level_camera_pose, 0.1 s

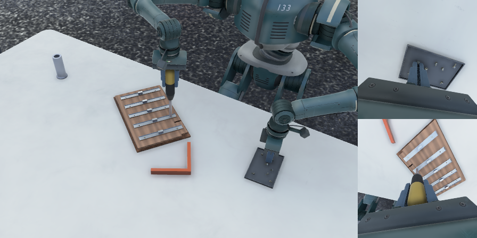R -26 754 987, 0 100 1, -100 0 4, 33. L 315 917 785, -1 100 -1, -36 -1 -93, 4. Base. Camera 1692, 0 68 73, 100 -1 0
R494688497500600501400500504033 L579729446499600499464499407004 B500500500

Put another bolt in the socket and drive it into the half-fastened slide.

R494688497500600501400500504000 L579729446499600499464499407000
